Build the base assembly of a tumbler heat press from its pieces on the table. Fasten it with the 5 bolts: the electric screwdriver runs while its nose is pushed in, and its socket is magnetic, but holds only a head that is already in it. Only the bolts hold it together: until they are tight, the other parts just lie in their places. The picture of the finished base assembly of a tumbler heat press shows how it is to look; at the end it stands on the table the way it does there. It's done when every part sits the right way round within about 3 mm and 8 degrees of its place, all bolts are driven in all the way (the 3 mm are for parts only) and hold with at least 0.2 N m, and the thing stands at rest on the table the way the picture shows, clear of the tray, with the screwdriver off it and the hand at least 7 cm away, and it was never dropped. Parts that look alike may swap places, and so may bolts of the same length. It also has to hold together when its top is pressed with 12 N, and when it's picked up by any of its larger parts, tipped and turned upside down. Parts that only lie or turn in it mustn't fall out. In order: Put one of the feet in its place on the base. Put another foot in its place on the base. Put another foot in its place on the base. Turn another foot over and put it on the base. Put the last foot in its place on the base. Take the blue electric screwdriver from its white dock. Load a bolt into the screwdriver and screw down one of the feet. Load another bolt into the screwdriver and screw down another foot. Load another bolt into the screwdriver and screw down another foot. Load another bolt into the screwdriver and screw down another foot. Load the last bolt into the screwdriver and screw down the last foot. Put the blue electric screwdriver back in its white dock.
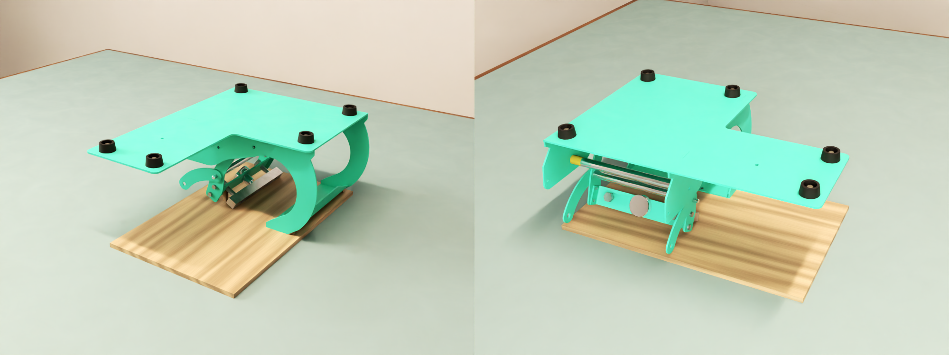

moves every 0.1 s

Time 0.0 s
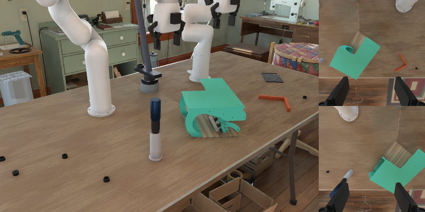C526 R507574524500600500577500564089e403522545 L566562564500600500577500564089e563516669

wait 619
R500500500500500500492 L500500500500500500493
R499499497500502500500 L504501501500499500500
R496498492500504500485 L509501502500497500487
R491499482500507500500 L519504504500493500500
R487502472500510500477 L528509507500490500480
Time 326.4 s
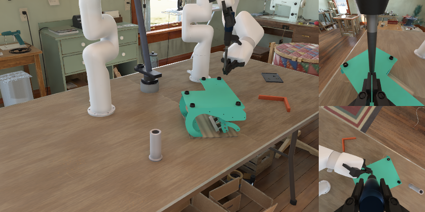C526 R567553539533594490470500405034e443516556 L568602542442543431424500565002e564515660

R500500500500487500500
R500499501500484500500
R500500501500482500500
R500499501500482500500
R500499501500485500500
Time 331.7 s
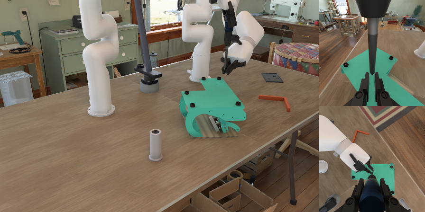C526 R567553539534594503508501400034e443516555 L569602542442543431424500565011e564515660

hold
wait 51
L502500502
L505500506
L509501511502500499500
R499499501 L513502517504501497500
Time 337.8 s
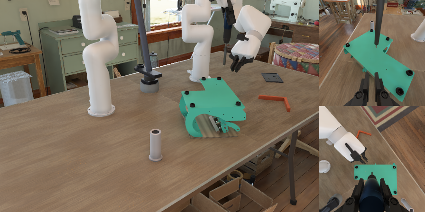C526 R568552545534594503509500400034e442516556 L581605557446560441426500567011e563516671

R503513541 L531510535513504487500
R503520541 L530510536513504487500
R503524538 L530510537513504487500
R503528534 L531511537513504487500
R503527527 L530511537513505487500
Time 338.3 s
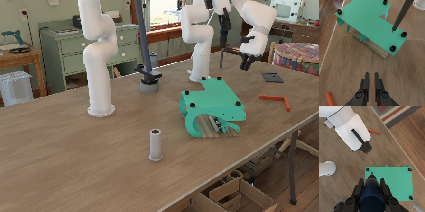C526 R569563568534594503509500400034e442516558 L599611578461584462431501572011e559517676

R502524519 L531512538513505487500
R500517511 L531512538512504487500
R499508504 L531514540511504488500
R499503501 L531514540510505488500
L532512538510505488500
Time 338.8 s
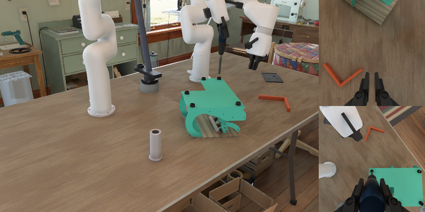C526 R569572573534594503509500400034e442516559 L615617600479596483437500578011e556517678

R500500500 L533511537509505488500
L533513538508504489500
L532514539508504490500
L531512539507504490500
L530512541507504490500
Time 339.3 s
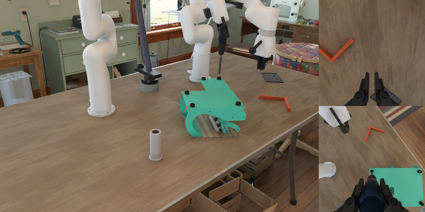C526 R569572573534594503509500400034e442516559 L633624620498600498443500582011e555517677

L531513541506505491500
L533514539505505492500
L534514538505504492500
L534514538504504493500
L533514539504504493500
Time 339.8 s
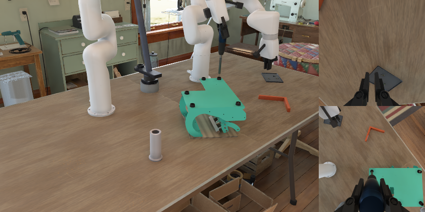C526 R569572573534594503509500400034e442516559 L650631641511599507450500587011e559516671

L532515540503504494500
L532516540503504494500
L531516539502504495500
L529517535501504496500
L528517532501504496500
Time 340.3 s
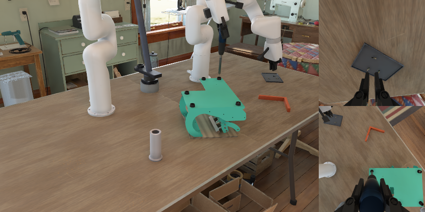C526 R569572573534594503509500400034e442516559 L665639662520598509457500590011e573516661

L524515527502504497500
L518513522
L513510514501502498500
L508507508
L504503503
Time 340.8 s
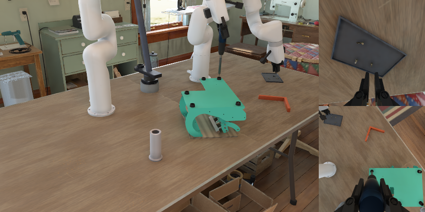C526 R569572573534594503509500400034e442516559 L674645672523597510461500592011e584520654

hold
hold
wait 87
R500501500
R500502500
R500504501
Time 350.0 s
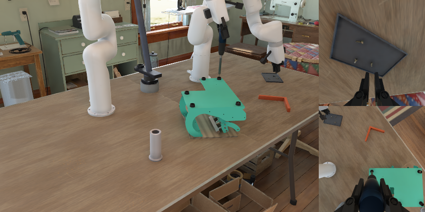C526 R569572573534594503509500400034e442516559 L674645672524597510461500592011e585520654

R500505501
R500505501
R501503500
R501501500
R500502500
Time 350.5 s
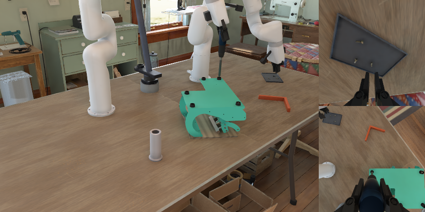C526 R570575574534594503509500400034e443516558 L674645672524597510461500592011e585520654

R499502500
R499502500
R499502500
hold
R500501499
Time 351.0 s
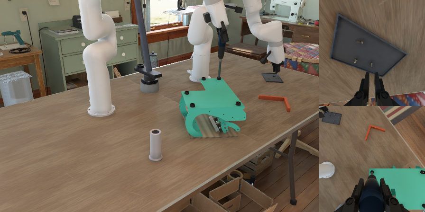C526 R569576574534594503509500400034e443516559 L674645672524597510461500592011e585520654

R500501499
hold
R500499500
hold
hold
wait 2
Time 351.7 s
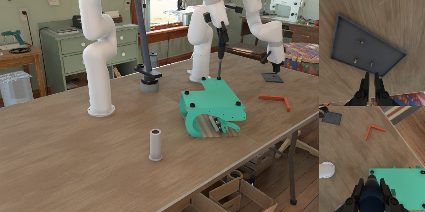C526 R569576574534594503509500400034e443516558 L674645672524597510461500592011e585520654

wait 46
R500500500
R500503500
R500507500
R500509499
R499510499
R499509499
hold
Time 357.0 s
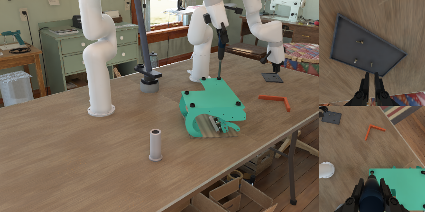C526 R569577574534594503509500400034e443516558 L674645672524597510461500592011e585520654

R500509500
hold
hold
hold
hold
